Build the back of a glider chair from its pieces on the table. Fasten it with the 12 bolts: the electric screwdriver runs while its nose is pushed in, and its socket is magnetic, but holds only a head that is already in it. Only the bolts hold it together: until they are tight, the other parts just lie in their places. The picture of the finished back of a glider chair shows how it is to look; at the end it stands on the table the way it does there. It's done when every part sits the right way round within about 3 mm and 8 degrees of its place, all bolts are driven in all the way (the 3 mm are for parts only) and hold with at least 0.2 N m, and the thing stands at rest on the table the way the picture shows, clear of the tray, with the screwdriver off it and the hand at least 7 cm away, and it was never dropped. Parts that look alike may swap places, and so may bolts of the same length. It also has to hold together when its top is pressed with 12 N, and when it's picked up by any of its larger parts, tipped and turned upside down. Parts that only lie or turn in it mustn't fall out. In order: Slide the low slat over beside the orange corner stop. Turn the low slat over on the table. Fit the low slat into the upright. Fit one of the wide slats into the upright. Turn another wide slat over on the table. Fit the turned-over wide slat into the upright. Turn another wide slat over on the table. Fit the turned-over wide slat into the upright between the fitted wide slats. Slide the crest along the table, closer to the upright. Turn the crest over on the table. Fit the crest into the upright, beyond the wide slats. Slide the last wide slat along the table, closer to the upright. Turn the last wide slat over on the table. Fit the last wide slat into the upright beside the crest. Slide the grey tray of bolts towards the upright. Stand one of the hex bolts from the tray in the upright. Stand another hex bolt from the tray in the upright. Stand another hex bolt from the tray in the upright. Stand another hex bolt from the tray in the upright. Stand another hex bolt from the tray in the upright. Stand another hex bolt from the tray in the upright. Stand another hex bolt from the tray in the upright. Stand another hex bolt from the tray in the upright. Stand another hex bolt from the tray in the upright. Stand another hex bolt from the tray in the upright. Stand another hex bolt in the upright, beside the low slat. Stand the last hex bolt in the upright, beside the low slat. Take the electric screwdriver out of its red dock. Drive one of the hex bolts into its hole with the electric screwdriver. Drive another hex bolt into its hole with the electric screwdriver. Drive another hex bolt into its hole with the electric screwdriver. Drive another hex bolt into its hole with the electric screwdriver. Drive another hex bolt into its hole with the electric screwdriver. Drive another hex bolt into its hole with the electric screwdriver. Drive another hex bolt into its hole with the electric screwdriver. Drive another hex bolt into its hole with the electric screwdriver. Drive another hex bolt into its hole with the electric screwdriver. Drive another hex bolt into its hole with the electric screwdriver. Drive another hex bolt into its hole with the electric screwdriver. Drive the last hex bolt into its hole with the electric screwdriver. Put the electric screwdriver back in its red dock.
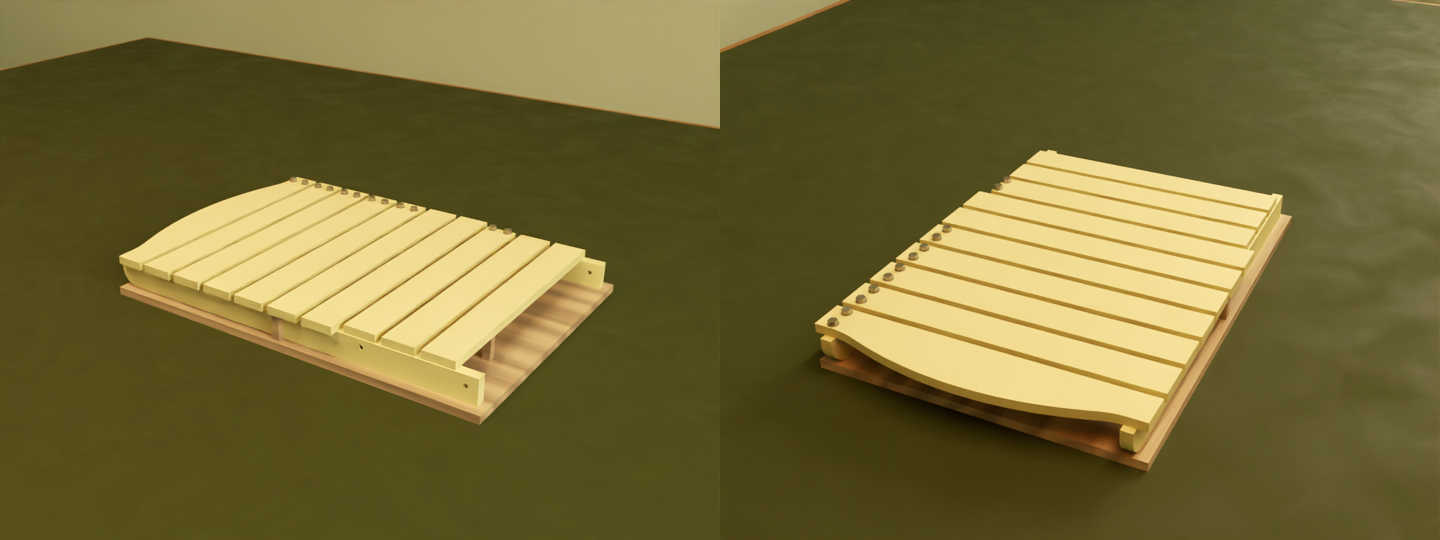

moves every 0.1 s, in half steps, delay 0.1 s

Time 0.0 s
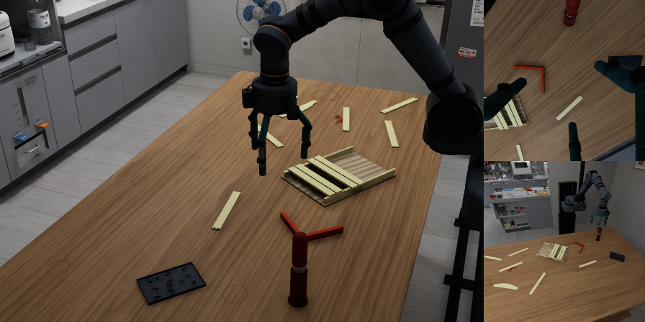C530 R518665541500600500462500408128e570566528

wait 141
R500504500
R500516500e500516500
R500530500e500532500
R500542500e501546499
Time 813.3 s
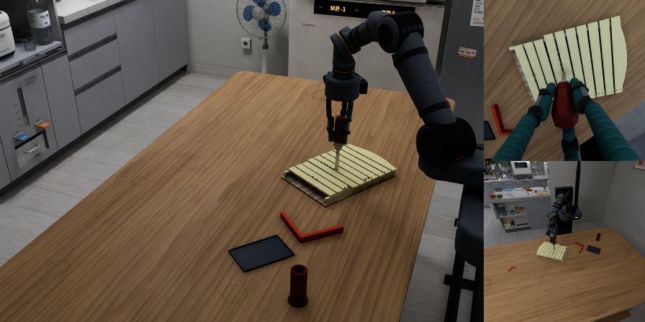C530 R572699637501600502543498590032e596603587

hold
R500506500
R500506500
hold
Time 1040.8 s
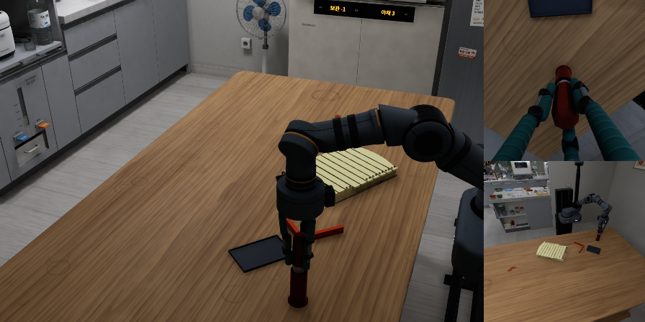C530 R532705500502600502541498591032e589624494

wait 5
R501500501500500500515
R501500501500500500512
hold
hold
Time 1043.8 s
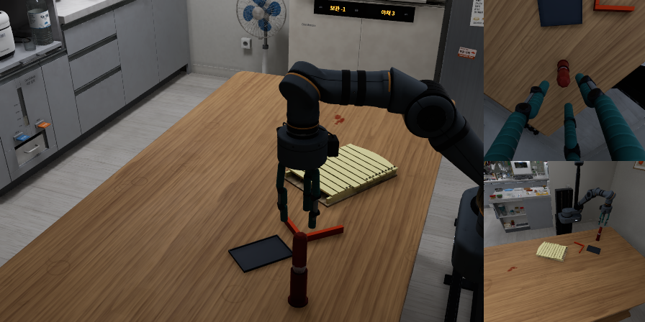C530 R532675501502600502541498591057e588612495

hold
hold
hold
hold
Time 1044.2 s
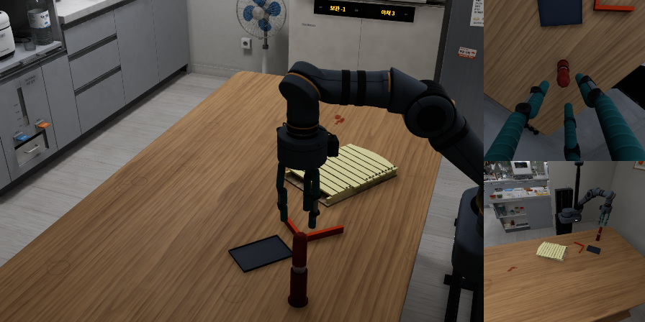C530 R532675501502600502541498591057e588612495

done
